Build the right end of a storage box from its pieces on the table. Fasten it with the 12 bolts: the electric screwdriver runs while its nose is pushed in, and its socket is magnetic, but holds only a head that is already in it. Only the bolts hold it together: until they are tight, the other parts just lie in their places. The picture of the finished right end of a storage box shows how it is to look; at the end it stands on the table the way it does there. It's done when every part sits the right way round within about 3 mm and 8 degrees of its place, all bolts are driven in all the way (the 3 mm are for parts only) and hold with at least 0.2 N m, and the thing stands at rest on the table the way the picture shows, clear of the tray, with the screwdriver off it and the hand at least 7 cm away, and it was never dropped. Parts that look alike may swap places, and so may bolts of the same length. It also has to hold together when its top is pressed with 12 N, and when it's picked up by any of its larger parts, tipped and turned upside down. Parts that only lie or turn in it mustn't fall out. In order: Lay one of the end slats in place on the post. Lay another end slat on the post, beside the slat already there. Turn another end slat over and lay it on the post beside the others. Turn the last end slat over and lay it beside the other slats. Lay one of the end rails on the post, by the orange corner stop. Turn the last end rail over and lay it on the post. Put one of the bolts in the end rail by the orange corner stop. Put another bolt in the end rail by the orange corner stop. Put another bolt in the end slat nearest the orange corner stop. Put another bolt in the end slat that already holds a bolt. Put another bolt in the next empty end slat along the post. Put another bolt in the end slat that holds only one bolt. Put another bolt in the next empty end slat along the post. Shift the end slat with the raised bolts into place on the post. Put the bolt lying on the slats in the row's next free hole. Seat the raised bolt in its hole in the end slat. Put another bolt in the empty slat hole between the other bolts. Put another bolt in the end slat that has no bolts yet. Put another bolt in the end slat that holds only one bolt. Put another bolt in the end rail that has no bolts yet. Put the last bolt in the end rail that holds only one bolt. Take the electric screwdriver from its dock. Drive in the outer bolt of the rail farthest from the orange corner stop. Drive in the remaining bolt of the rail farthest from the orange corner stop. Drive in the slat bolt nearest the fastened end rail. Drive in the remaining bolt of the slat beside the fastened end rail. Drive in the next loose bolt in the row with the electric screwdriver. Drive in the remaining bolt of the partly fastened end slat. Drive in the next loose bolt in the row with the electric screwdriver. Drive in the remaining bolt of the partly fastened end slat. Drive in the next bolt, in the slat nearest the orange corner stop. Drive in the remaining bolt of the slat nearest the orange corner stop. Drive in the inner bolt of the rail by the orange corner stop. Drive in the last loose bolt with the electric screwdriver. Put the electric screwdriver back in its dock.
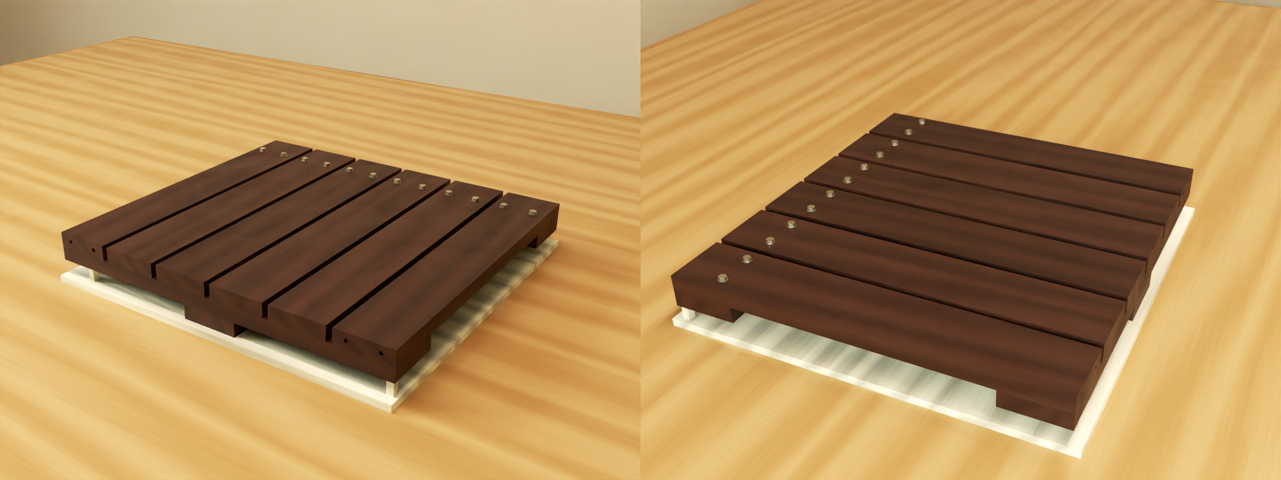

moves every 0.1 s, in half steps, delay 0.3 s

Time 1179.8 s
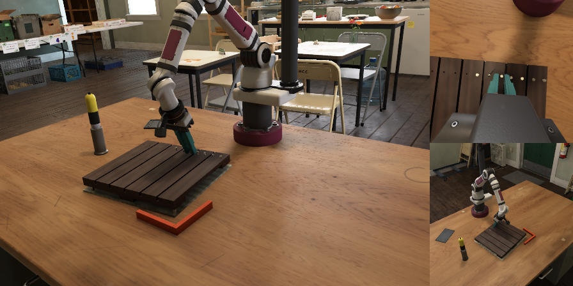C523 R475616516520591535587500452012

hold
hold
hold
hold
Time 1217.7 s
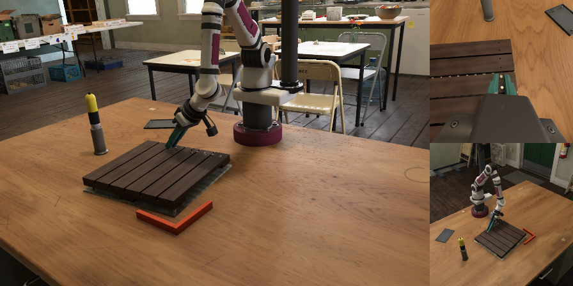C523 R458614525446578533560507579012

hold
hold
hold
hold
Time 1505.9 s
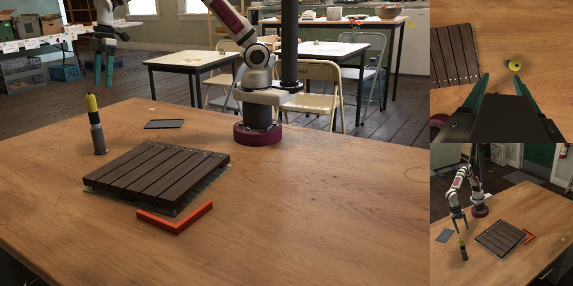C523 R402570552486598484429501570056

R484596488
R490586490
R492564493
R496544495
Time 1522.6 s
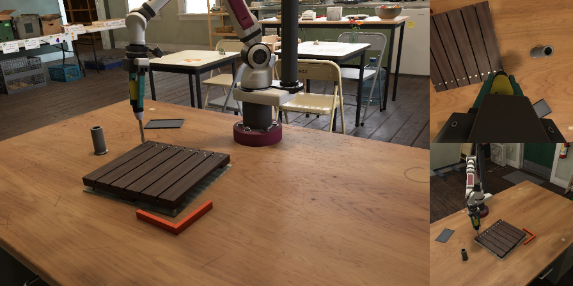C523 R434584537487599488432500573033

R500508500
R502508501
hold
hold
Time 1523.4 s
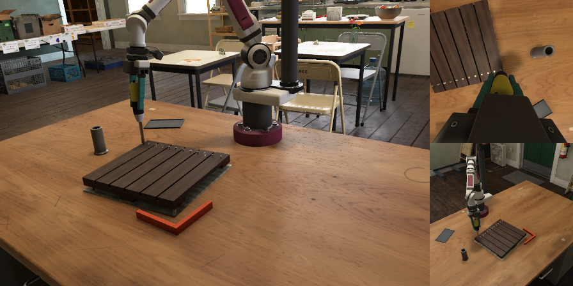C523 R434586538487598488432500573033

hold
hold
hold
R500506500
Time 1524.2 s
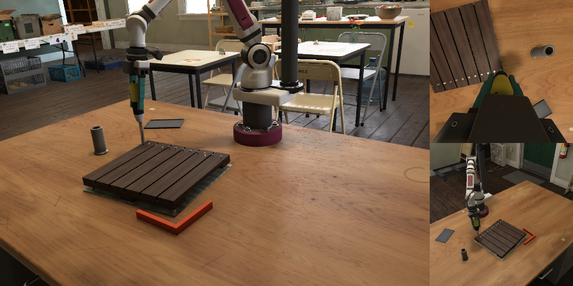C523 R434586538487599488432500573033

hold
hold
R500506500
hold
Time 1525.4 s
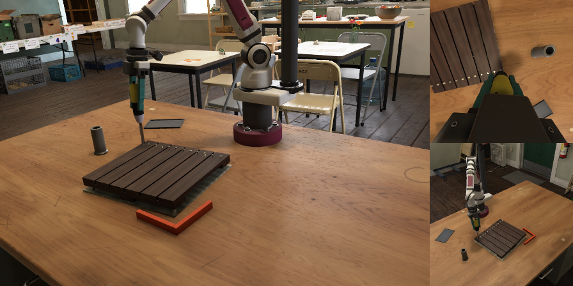C523 R434587538488599488432500573033

hold
hold
hold
R502506501
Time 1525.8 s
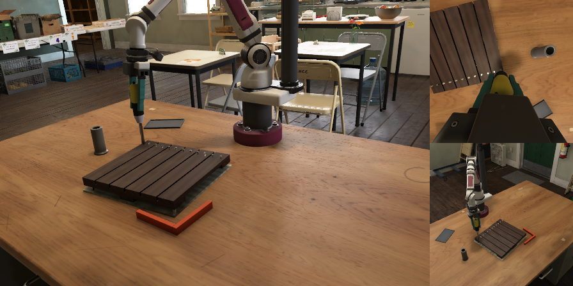C523 R434587537487599489432500573033

R502508501
hold
hold
R501506498
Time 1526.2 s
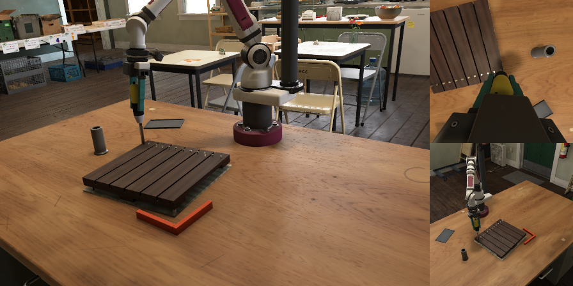C523 R434587538487598488432500573033

hold
hold
R501508498
hold
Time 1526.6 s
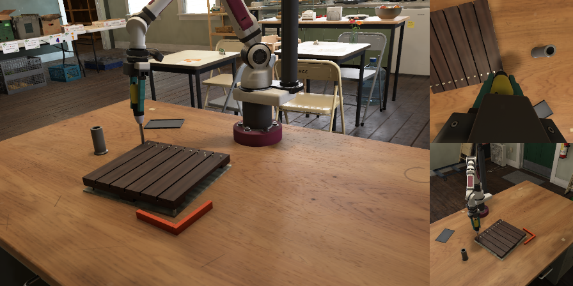C523 R434587537487599489432499573033

hold
hold
R501508498
hold
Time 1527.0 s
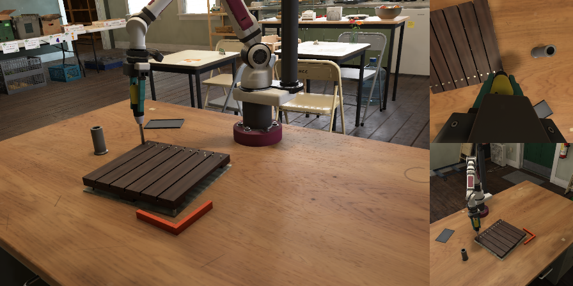C523 R434587537487599489432499573033

R500508500
hold
hold
R501508498
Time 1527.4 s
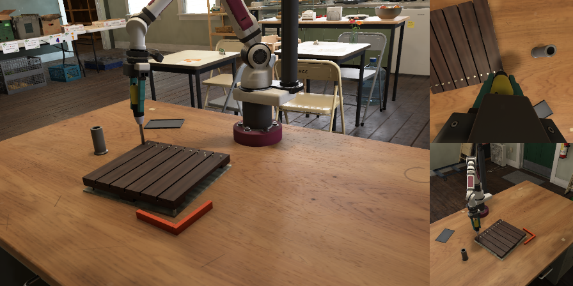C523 R434588537487599489432499573033

hold
hold
hold
hold
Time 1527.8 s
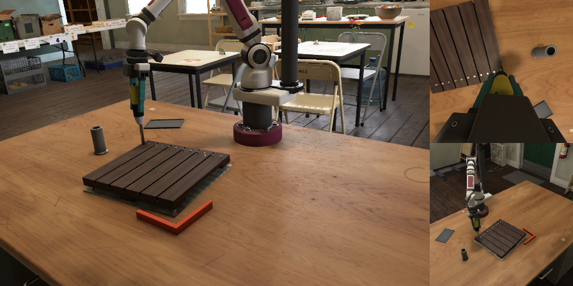C523 R434588537487599489431499573033

hold
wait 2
R501502498
R500494500
R500484500
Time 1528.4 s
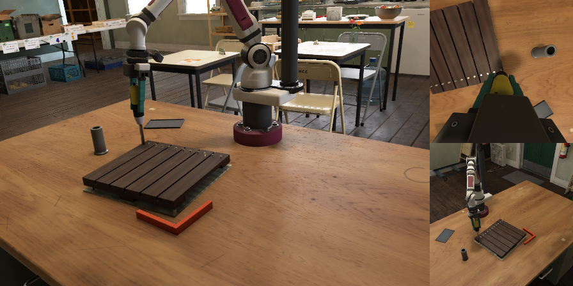C523 R434588537487599489432499573033

R502478501
R513474493
R524478486
R529488484
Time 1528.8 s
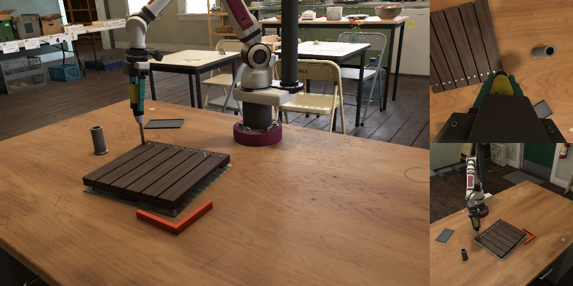C523 R434586537487599489432500573033

R526494487
R517498491
hold
hold
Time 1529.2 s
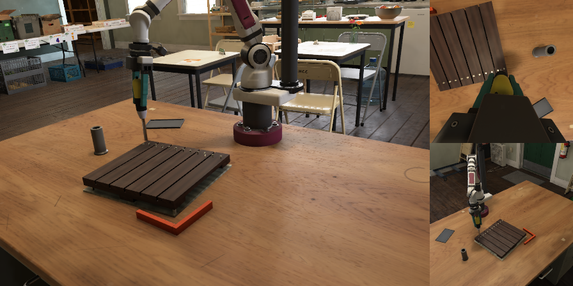C523 R438582535487598489432499573033

hold
hold
hold
hold
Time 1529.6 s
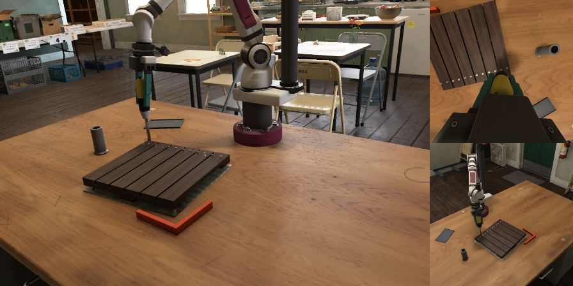C523 R440582534487599488432500573033

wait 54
R500502500
R499506502
R497506501
R497504501
R498504499
R500506500
R500506500
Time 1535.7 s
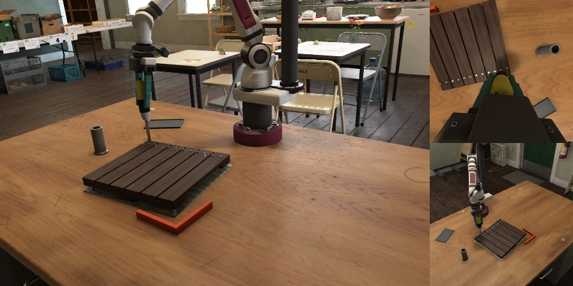C523 R439584534487599488432500573033

R499506502
R499506502
R500506500
R500506500
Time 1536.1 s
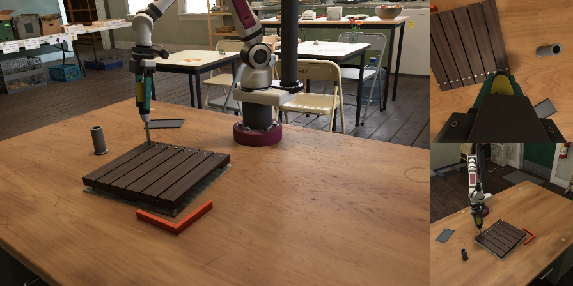C523 R439585534488599489432500573033

R500506500
hold
hold
hold
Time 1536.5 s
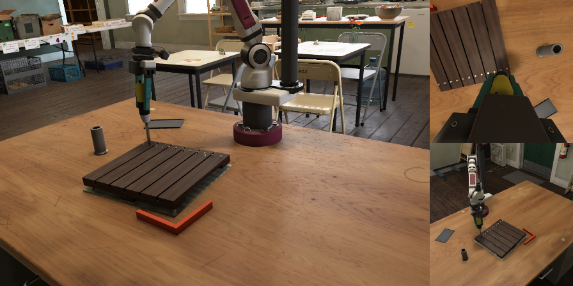C523 R439586534488599488432500573033

hold
hold
hold
hold
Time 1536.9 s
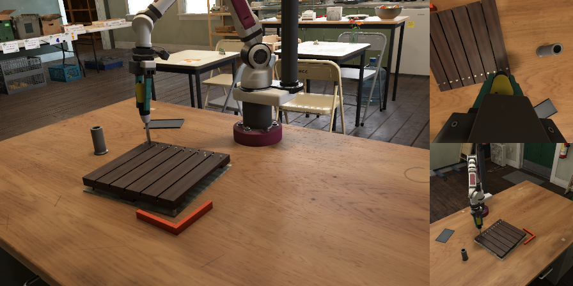C523 R439586534488599488432500573033

hold
R500506500
hold
R500506500
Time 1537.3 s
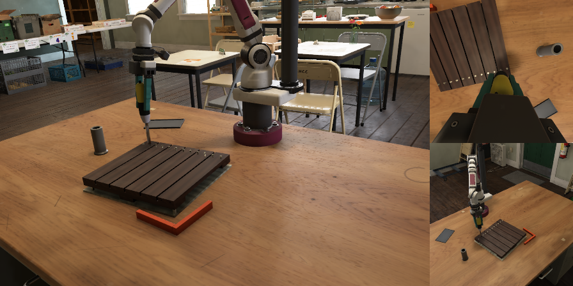C523 R439586534488599488432500573033

R500506500
hold
hold
R498506499
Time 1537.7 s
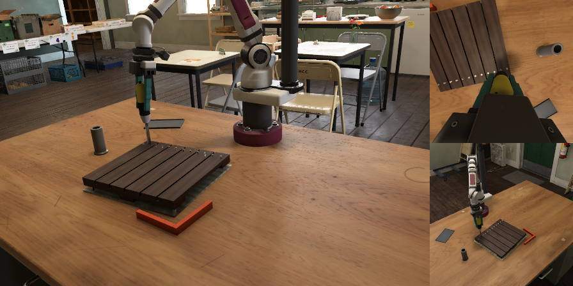C523 R439586534488599488432500573033

hold
hold
R500506500
hold
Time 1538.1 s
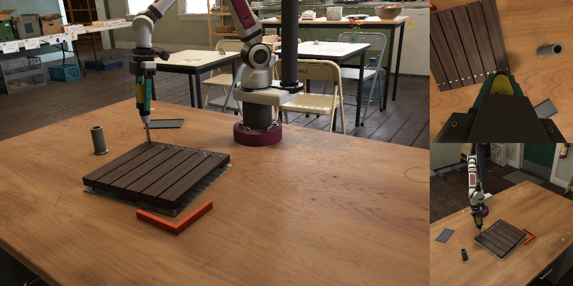C523 R439586534488599489432500573033

hold
R500506500
hold
hold
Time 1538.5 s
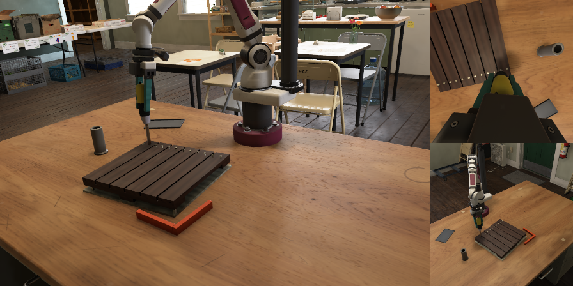C523 R439586534488599489432500573033

hold
R500506500
hold
R500508500
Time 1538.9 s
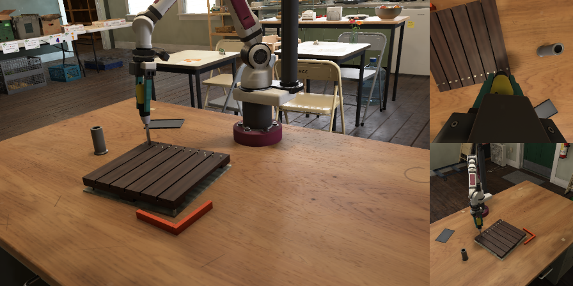C523 R439587534488599488432500573033

hold
hold
hold
R500506500
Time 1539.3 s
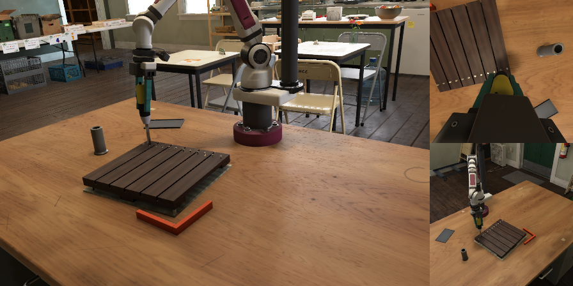C523 R439587534488599488432500573033

hold
hold
R500506500
R500508500
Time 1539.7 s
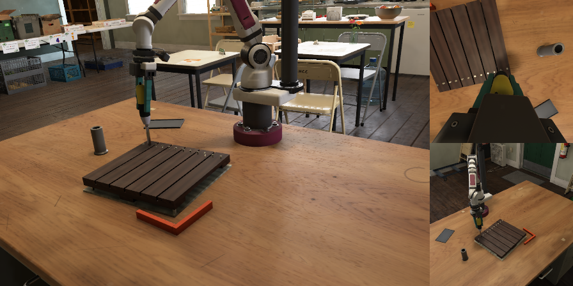C523 R439587534488599488432500573033

hold
hold
hold
hold
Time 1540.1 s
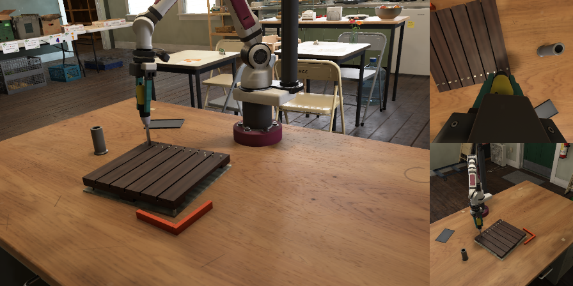C523 R439587534487599488432500573033

R500508500
hold
hold
hold
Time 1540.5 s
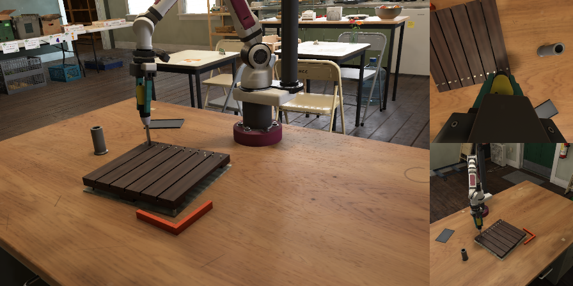C523 R439587534487599488432500573033

hold
R500508500
hold
hold
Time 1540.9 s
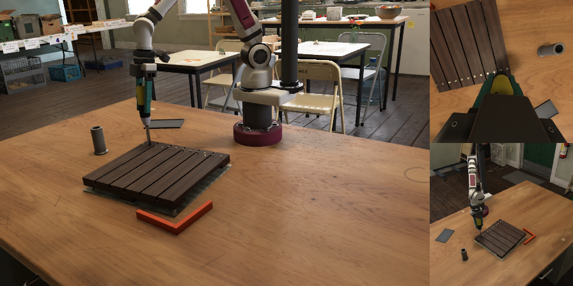C523 R439588534487599488432500573033

hold
hold
hold
hold
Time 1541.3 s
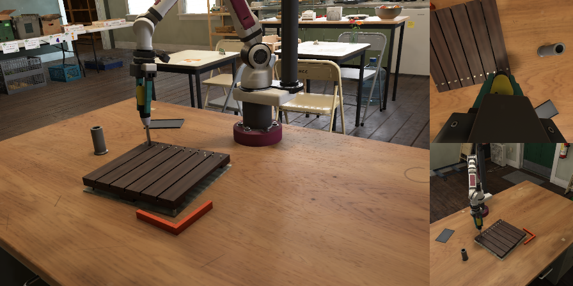C523 R439588534487599488432500573033

R500506500
R500500500
R498492499
R500484500
R501478498
R513476493
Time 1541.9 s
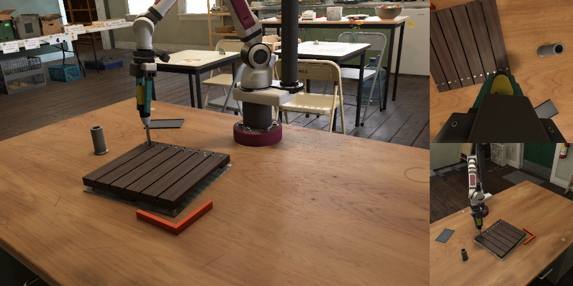C523 R439587534488599488432500573033

R526484487
R529490484
R524494486500500500500
R514498492
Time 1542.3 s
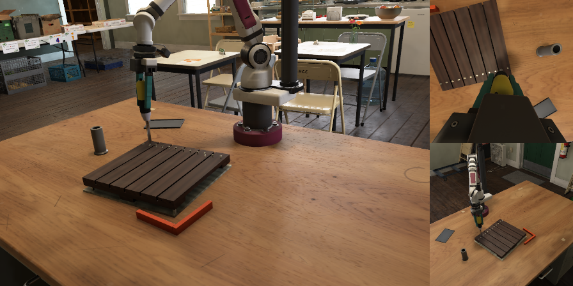C523 R442583533487598489432500573033

hold
hold
hold
hold
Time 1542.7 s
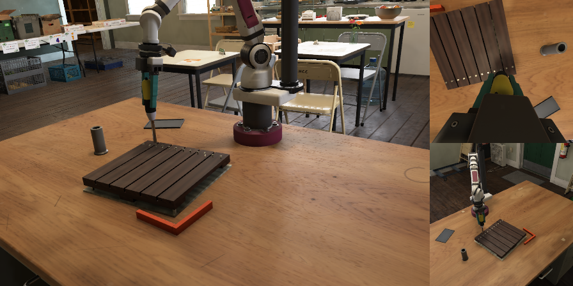C523 R445583531487598489432499573033

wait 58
R502502501
R502506501
R500508500
R501506498
R501506498
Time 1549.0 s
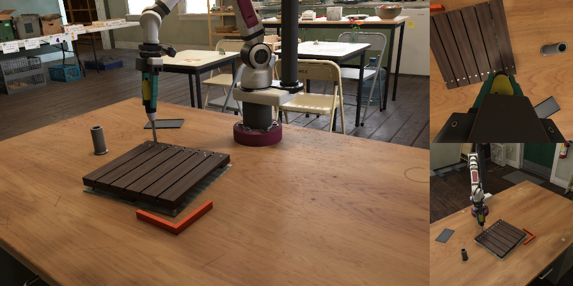C523 R445584531487598489432499573033

R500506500
R500508500
R500510500
hold
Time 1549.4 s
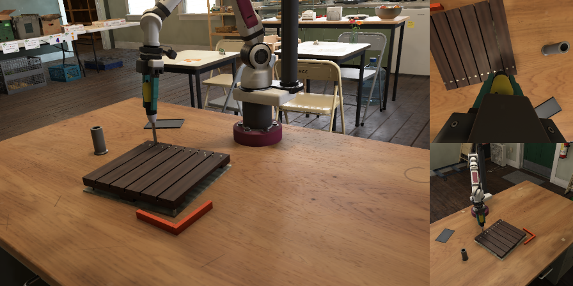C523 R445585531487598489432500573033

hold
hold
hold
hold
